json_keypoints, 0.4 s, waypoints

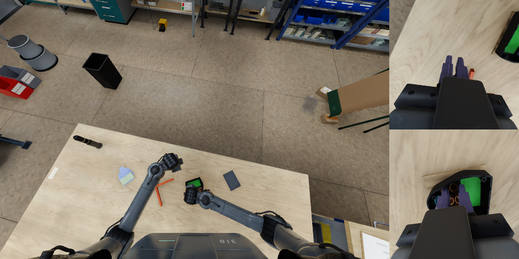R 145 16 42, 1 1 -100, 96 30 1, 21. L 311 110 98, 4 -5 -100, -95 -30 -3, 11. Base. Head 0 69. Camera 216 0 970, 36 0 -93, 0 -100 0
{"right": {"points": [143.7, 15.4, 161.9, 124.9, 10.1, 41.7, 164.2, 22.2, 42.0]}, "left": {"points": [305.3, 116.4, 217.7, 296.0, 105.5, 97.6, 325.3, 114.6, 98.4]}, "base": [0.0, 0.0, 0.000], "head": [0.001, 1.200]}

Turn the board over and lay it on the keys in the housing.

{"right": {"points": [143.9, 14.6, 169.6, 125.0, 9.3, 49.5, 164.3, 21.4, 49.8]}, "base": [0.0, -0.2, 0.000]}
